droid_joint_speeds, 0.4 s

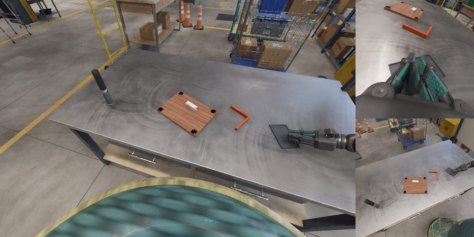R joints 148 73 -6 103 7 -43 -120, 626 -477 50, 35 80 -49, 91 -41 0, 12. Torso joints 580. Camera 126 13 663, 63 12 -77, 19 -98 0

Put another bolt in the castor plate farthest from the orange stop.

[-0.02, 0.00, 0.02, 0.00, 0.00, 0.01, 0.00, 0.90, 0.000]
